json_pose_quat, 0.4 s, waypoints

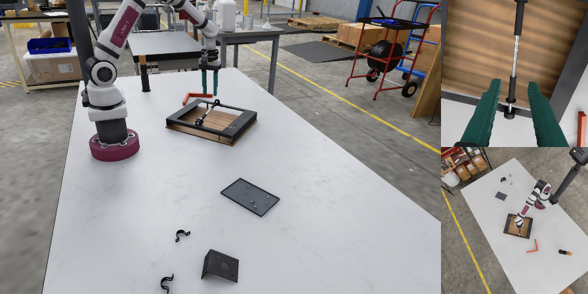R 400 120 133, 0 0 -100, -80 60 0, 34. Camera 53 -998 575, 29 81 -52, 94 -33 1
{"arm": {"position": [0.400, 0.120, 0.133], "rotation": [0.001, -0.445, 0.895, 0.001], "gripper": 0.034}}

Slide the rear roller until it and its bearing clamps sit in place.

{"arm": {"position": [0.400, 0.118, 0.064], "rotation": [-0.002, -0.441, 0.897, -0.002], "gripper": 0.013}}
